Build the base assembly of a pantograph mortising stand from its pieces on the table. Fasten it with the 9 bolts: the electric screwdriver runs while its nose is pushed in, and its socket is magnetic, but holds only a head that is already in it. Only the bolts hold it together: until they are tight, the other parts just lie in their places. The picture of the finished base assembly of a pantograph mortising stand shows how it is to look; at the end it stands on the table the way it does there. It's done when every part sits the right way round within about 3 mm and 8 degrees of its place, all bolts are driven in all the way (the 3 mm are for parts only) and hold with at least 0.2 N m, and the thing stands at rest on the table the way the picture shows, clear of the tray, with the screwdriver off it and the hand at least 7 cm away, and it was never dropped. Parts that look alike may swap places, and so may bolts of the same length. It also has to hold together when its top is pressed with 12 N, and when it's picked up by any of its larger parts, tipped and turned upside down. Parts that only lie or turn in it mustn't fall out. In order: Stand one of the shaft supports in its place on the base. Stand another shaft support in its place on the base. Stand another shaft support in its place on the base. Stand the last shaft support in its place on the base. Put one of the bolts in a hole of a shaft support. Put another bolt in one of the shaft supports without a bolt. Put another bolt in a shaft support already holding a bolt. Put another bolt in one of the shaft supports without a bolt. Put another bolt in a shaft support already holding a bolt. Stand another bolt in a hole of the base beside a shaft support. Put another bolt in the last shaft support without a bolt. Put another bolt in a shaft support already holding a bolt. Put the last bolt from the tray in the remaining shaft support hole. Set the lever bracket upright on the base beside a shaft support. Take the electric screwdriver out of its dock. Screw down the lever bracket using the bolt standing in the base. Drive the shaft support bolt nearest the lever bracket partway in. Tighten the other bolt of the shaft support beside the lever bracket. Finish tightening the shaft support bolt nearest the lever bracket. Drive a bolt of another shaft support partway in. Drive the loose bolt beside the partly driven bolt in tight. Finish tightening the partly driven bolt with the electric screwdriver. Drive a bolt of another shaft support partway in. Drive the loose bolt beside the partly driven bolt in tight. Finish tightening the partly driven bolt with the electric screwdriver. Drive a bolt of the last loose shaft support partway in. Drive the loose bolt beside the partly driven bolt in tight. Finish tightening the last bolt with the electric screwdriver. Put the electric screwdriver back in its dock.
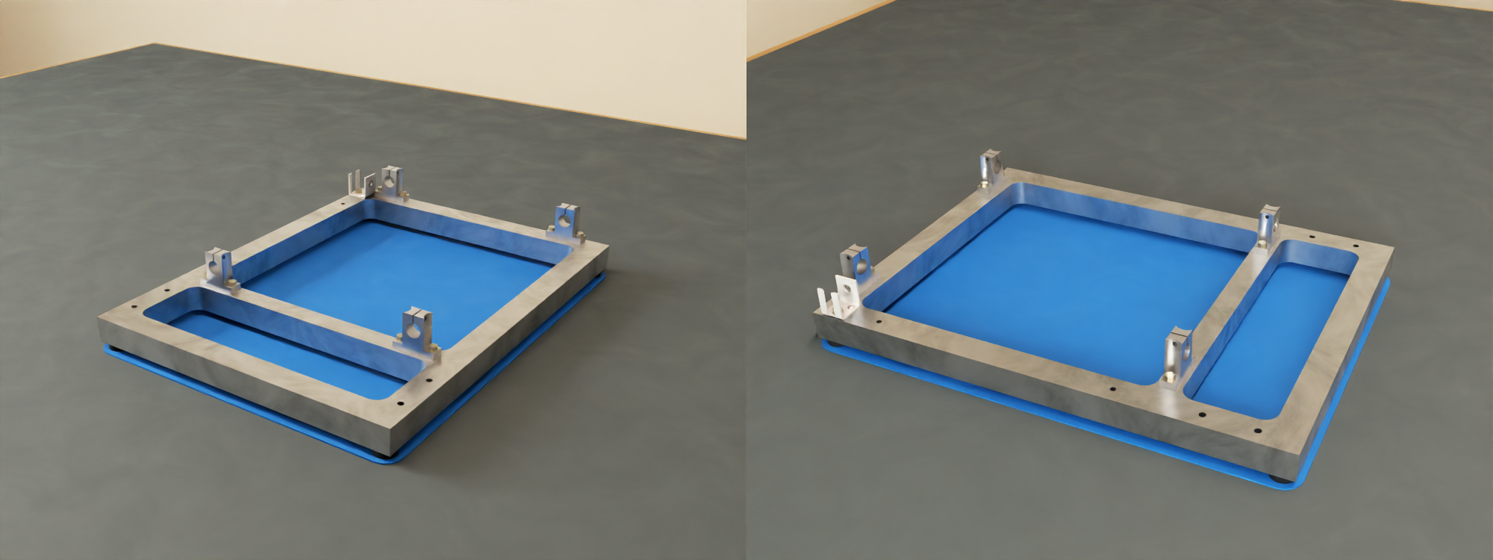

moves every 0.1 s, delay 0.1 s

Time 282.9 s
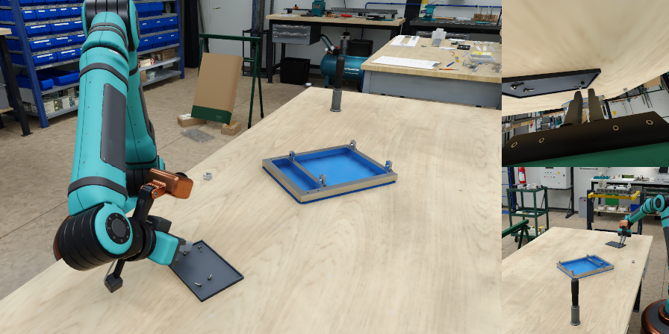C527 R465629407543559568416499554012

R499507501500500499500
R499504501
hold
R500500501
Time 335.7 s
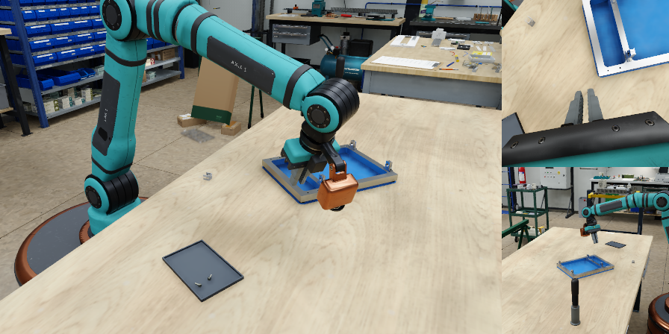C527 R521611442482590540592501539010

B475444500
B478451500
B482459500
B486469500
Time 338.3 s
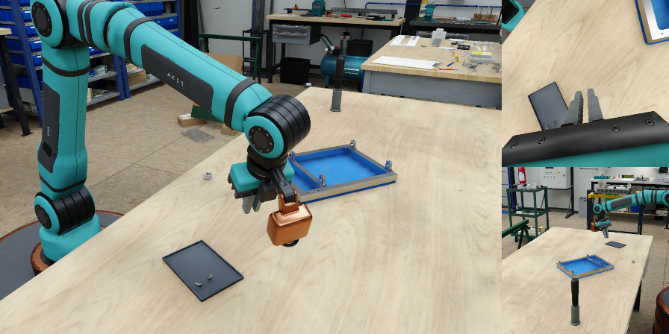C527 R497612416482591538591501542010

R495502494491482495505
R494502493490480493500
R493501493490479492497
R493501493490478492500
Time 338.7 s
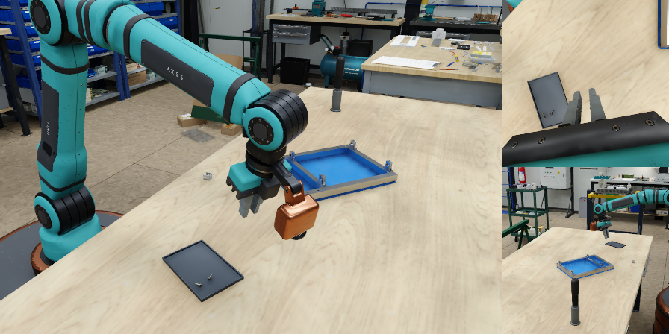C527 R496613414481595525580500560015

R493500493491478491500
R494500492491478491500
R493500492492478490500
R494500492492478490500
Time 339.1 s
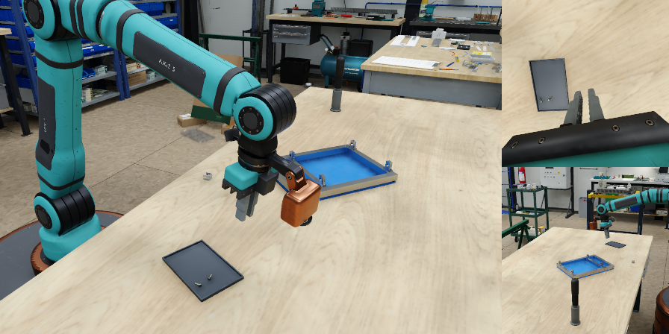C527 R494613411486598511562500578012

R494501492493478489500
R494500493494478488500
R493500493495478488500
R493499493496478488500
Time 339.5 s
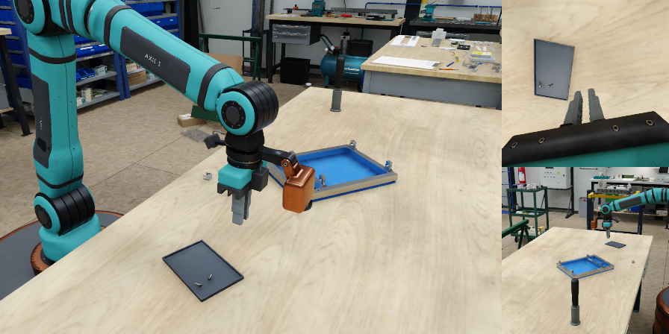C527 R492614408497600501541500591012

R494500492496478488500
R494500492497478488500
R494500492497478487500
R494500492498478487500
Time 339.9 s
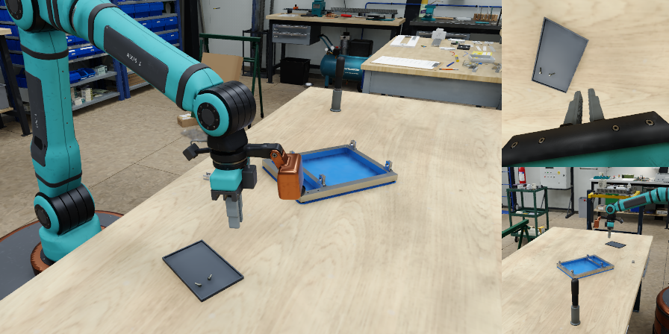C527 R490614406510599498517500599012

R494500492499478487500
R494500492500478487500
R493501492501478488500
R493501492502478488500
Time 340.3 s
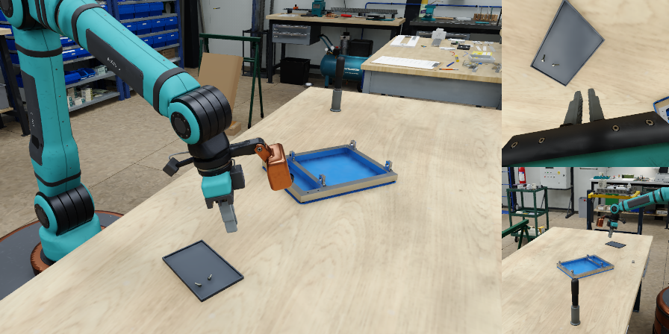C527 R488615403524597502492500600012

R493500493503478488500
R494500493504478488500
R494500493504478488500
R494500493505478488500
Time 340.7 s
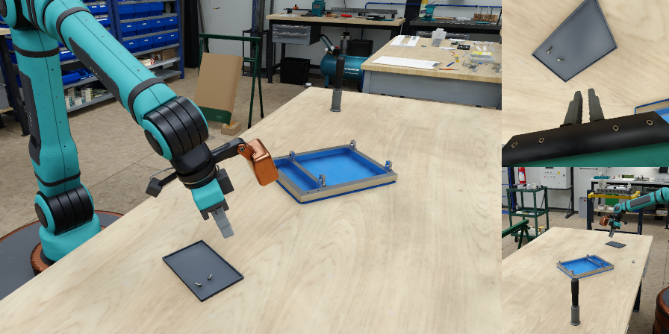C527 R486615401534593511470500595012

R494500493505478488500
R494500493506478489500
R493500493507478490500
R493501493508478490500
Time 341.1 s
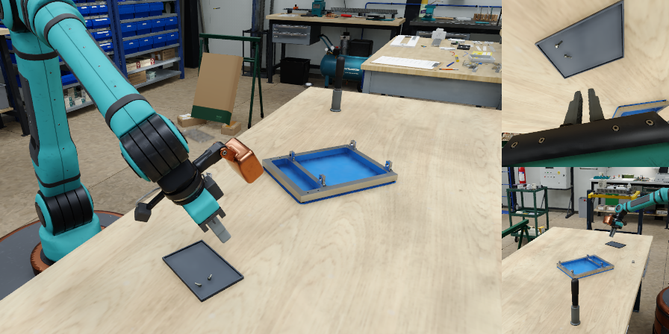C527 R484615398542586528445500583012

R493501492509478490500
R494500492509478491500
R494501492510478492500
R495500492510478493500
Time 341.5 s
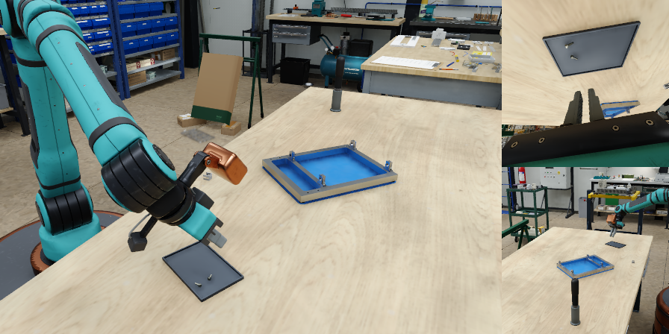C527 R483616395542579544428500570012

R495501492511478493500
R494501492511478494500
R494501493511478494500
R494501494511479495500
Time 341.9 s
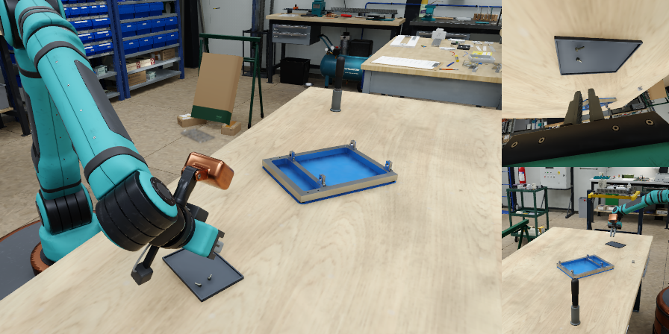C527 R481617392535570562413500550012

R494501494511480496500
R495502495510482498500
R496502495508485498500
R497501497506489499500
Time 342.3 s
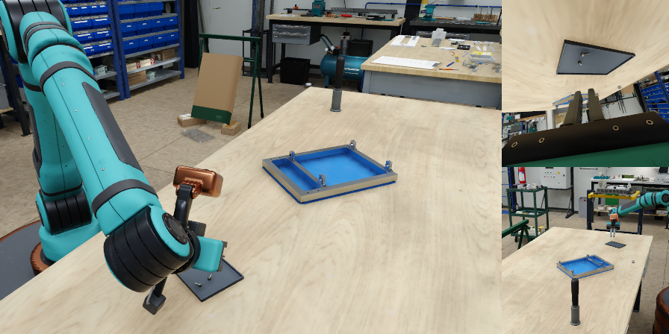C527 R479618390521559578404500527012

R498501499504493499500
hold
hold
hold
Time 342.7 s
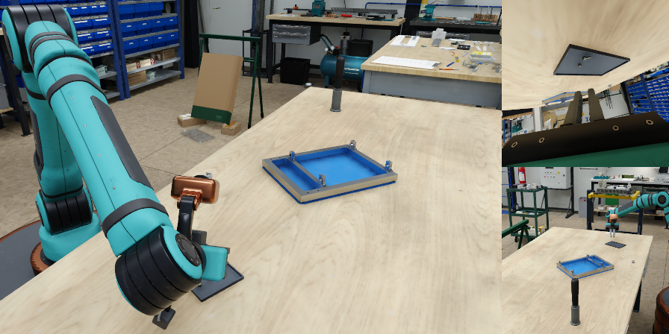C527 R479618389515555582402500519012

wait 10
R499501501
R499505501
R499511501
R500516501
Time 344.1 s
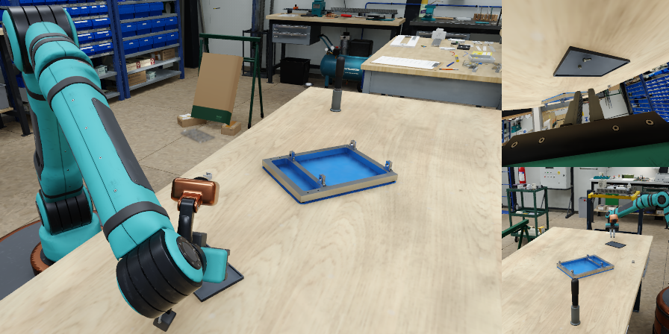C527 R479620389515555582402500519012

R500520501
R500523501
R499521501
R499516501
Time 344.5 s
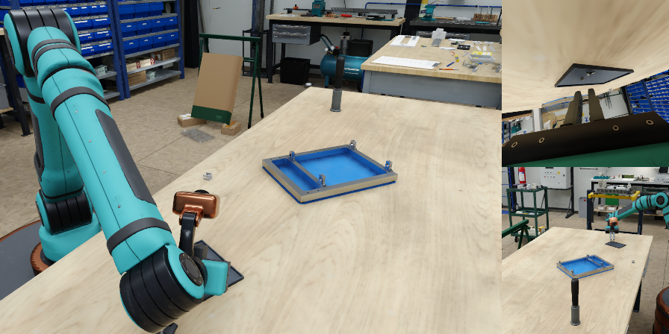C527 R479627389515555582402500519012

R499510501
R500506501
R500504501
hold
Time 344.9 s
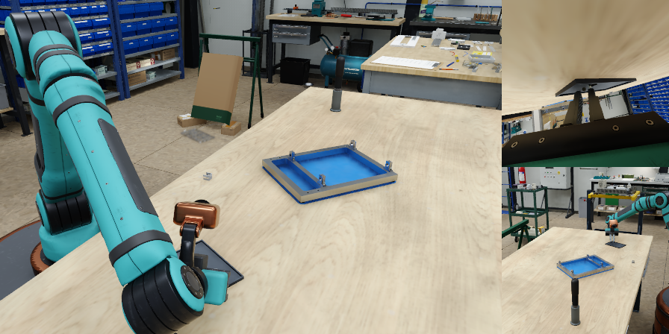C527 R479631389515555582402499519012

hold
hold
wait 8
R499499501500500500488
hold
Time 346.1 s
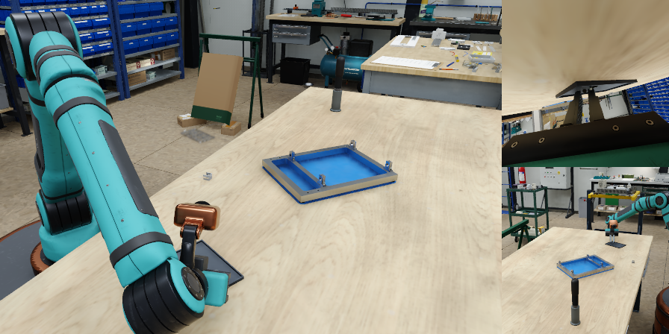C527 R479631389515555582402500519006

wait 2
R500497501
R500493501
R501486503499499500500
R503477507497498500500
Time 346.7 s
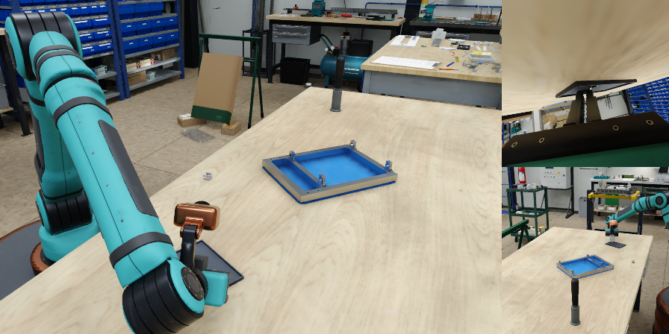C527 R479631389515555582402499519006

R509471515494497501500
R517470525489495502500
R525472536485492502500
R531476544481491502500
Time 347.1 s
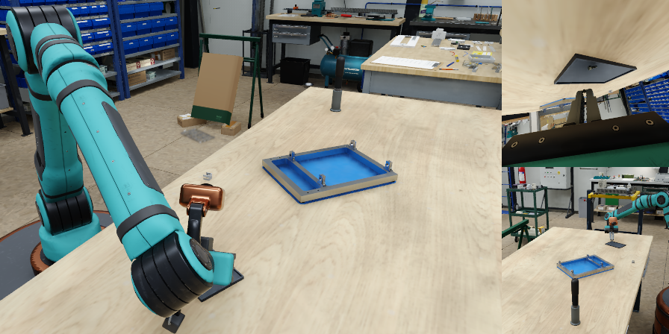C527 R481623393512559579401499516006

R534480548480490501500
R536484550479490501500
R536486550478489500500
R536489550478489499500
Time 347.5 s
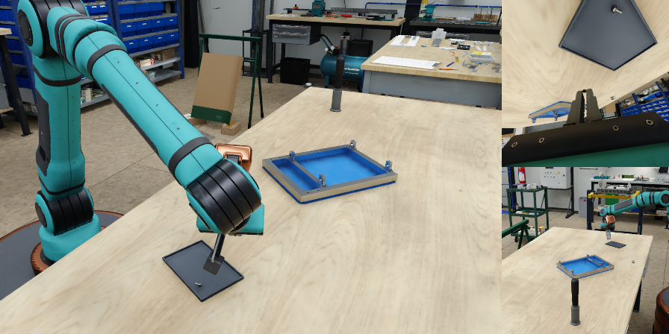C527 R493616409501577563400499503006

R535489551478489498500
R536491551479489498500
R536491551479489497500
R536492550479489497500
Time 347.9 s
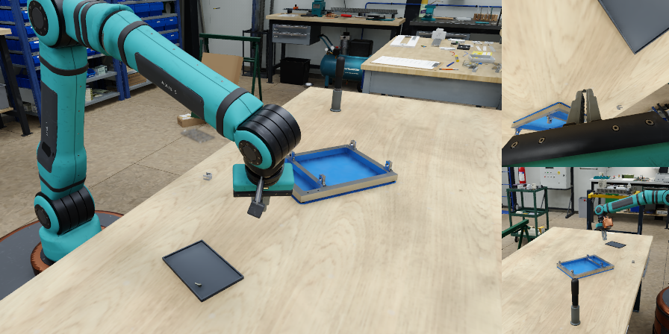C527 R504614423496589545400499492006

R536493549479489496500
R536494550479489495500
R536496550479490494500
R536497551479489494500
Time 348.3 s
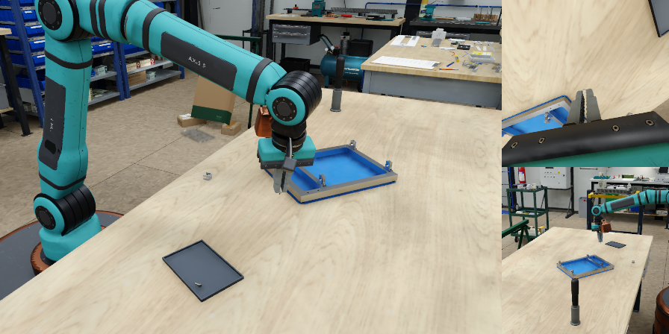C527 R517612441495598519402499478006

R536498550479489493500
R536499551479489493500
R536501550480489492500
R535502550480489491500
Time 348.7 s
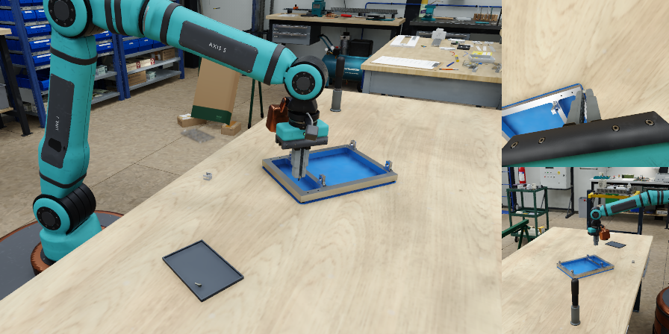C527 R528612455500600497405499468006

R533505547481490491500
R530509543483490491500
R523515535487492493500
R515522523491494495500
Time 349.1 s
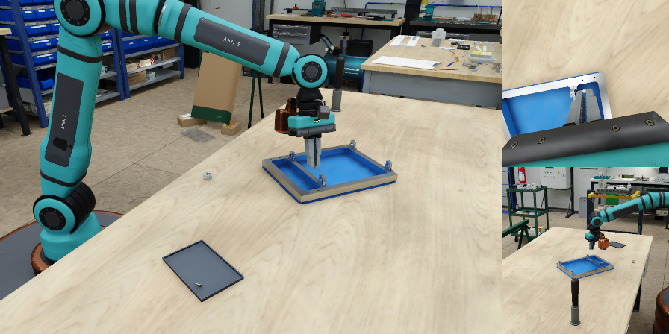C527 R540614472512596474410499456006

R507524513
R502521505
R500515502
hold
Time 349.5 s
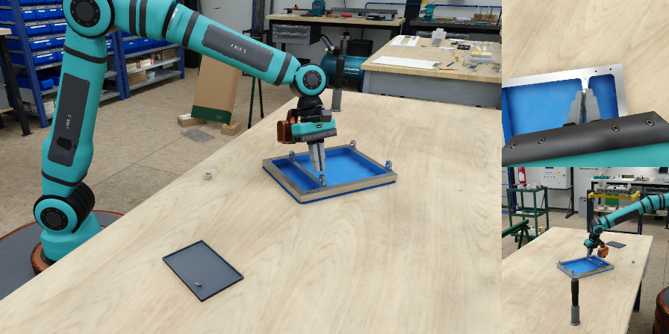C527 R544621477516594469412499453006

hold
hold
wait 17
R498500499
R498501499
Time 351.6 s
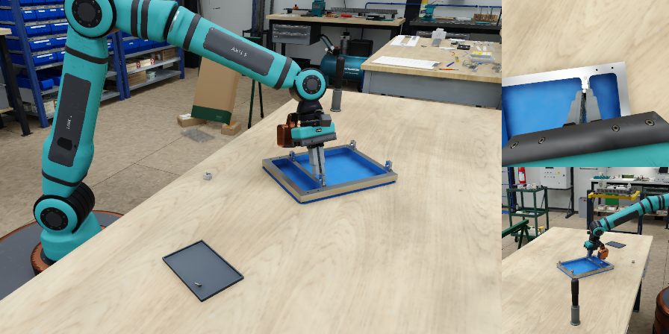C527 R544623477516594469412499453006

R498503498
R498502498
hold
R498500499
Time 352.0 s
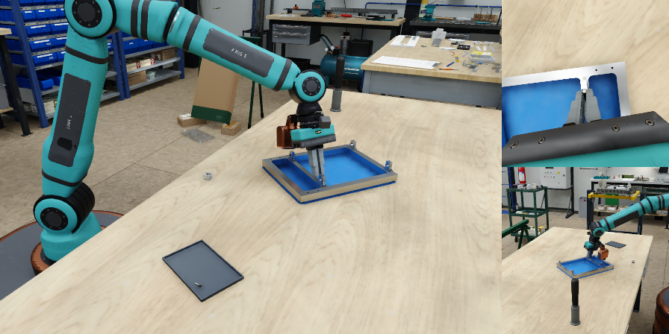C527 R543624476516594469412499453006

R499500500
R499501500
hold
hold
R499500500
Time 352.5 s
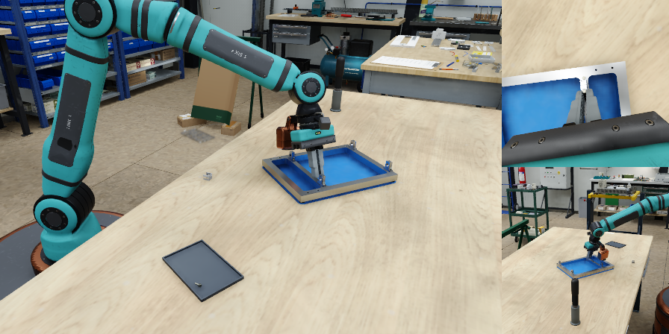C527 R543625477516594469412499453006

hold
R499500500
R499500500
R499501500
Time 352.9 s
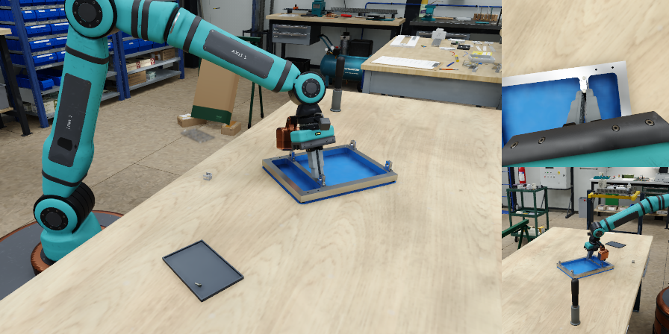C527 R543625477516594469412499453006

hold
R499501499
R499501499
hold
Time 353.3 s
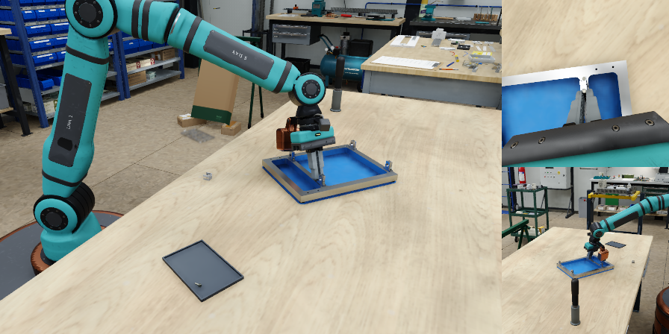C527 R543626477516594469412499453006

hold
hold
hold
hold
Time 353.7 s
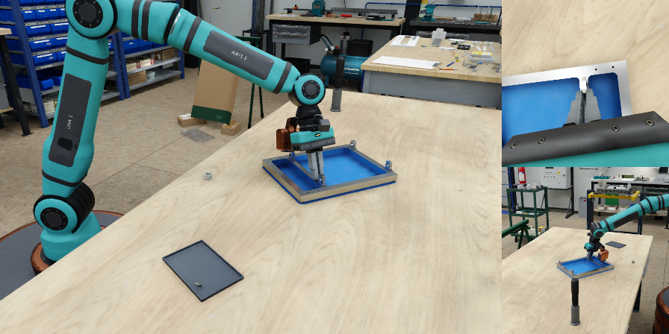C527 R543626477516594469412499453006

hold
R499500500500500500514
R499500500500500500504
hold
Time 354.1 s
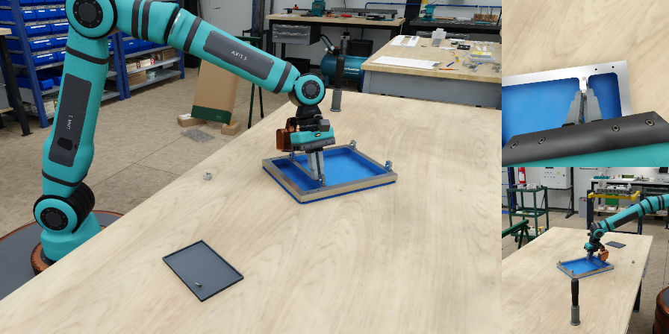C527 R543626477516594469412499453018

hold
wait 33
R499497499
R499493499
R498487499
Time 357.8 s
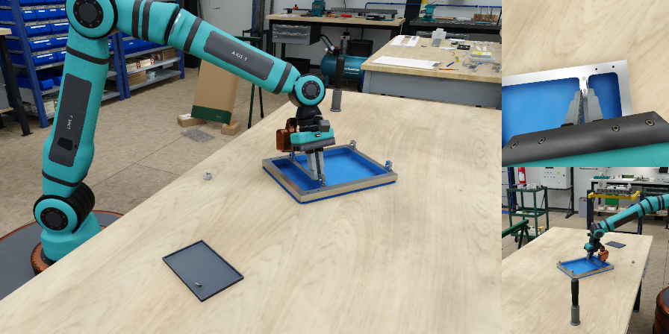C527 R543626477516594469412499453010

R497480498500501500500
R493476493501503500500
R486477482502506501500
R478481469503510501509
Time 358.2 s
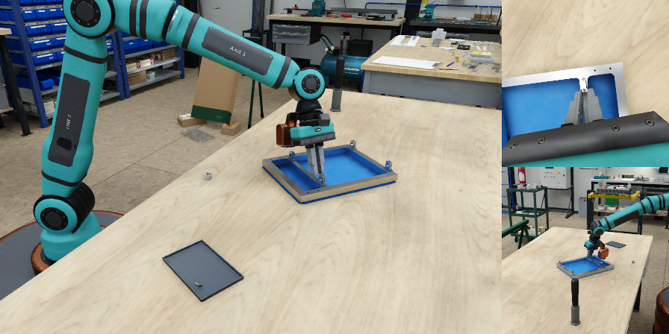C527 R543621476516594469412499453010

R470486457504514502500
R464490451505517502500
R459493446506519502500
R457496445506519501500
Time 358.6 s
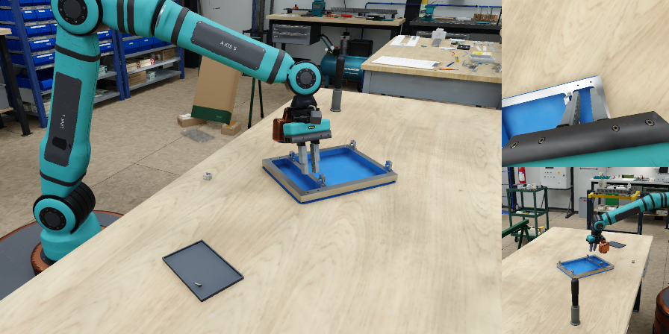C527 R533616462509596472405500468019

R457497444506519501500
R458498445505519501500
R458500445505519501500
R458502445506519501500
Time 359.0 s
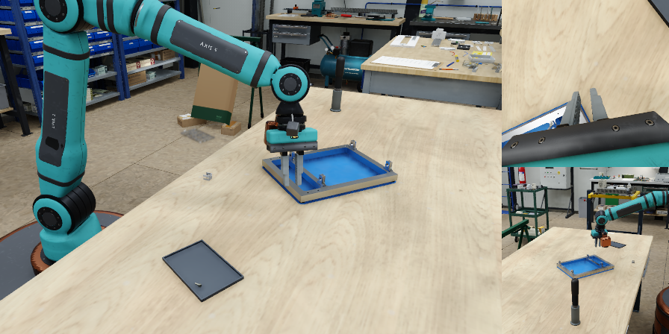C527 R519616445503597477401500489019

R457502446506519500500
R457502447506519500500
R457503447505519500500
R458503447505518500500
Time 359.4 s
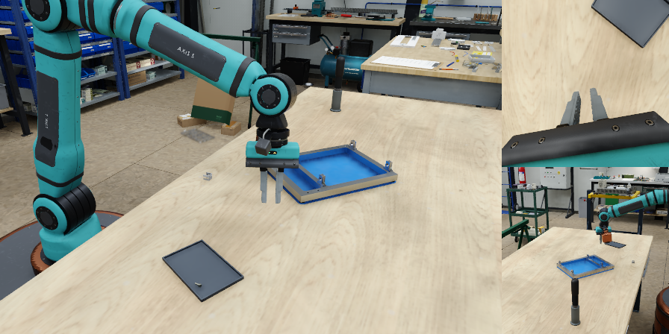C527 R506617427499599484401500510019

R459502447505518499500
R460502447505518499500
R460503446505519498500
R460505447505518498500
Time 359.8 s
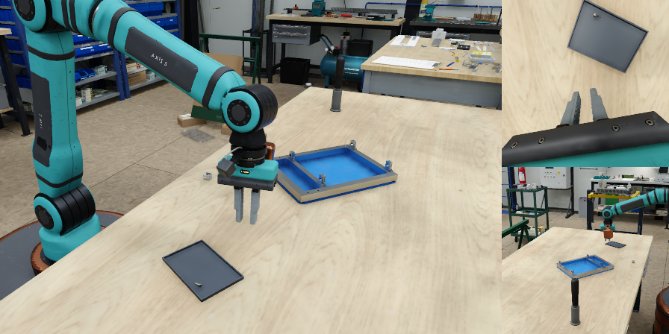C527 R494618412497599490404500528019

R461505450505518498500
R464504455504516498500
R470503461503514499500
R476502469502511499500
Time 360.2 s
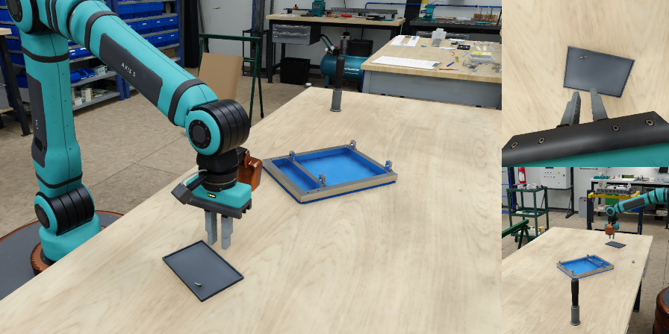C527 R480620393499600498413500549019

R483501478502508499500
R488500486501505499500
hold
hold
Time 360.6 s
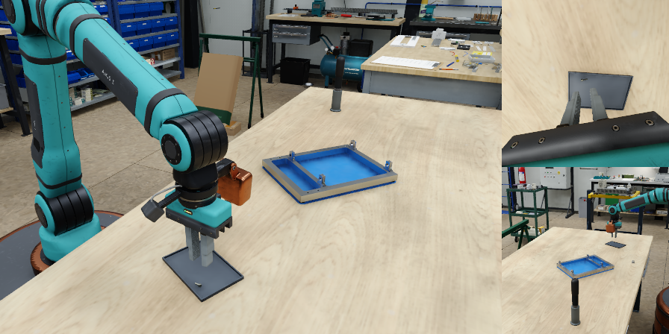C527 R475621386500600500417500556019

hold
hold
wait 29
R499499501500501500500
R500503501500504500500
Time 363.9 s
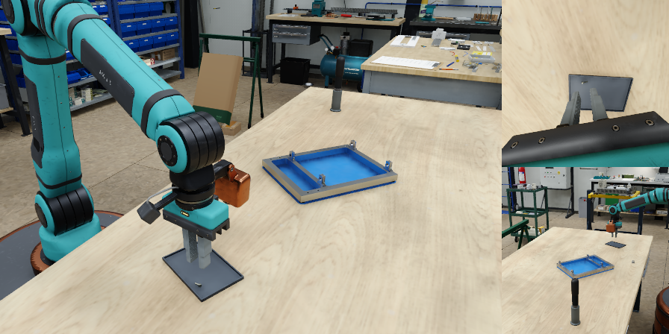C527 R474621385500600500418500557019

R500507501500507500500
R500512501500507500500
R500516502
R499519502
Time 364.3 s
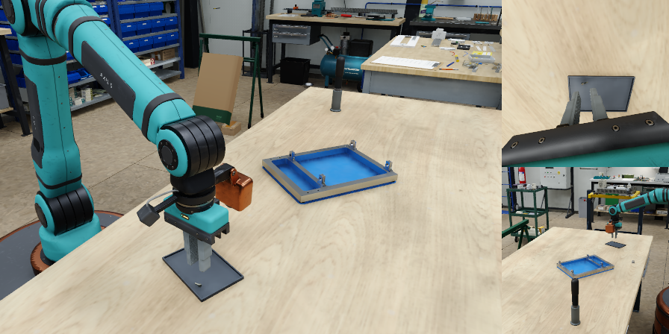C527 R474623385500600500421500562019

R499520501
R499516500
R499512500
R499508501
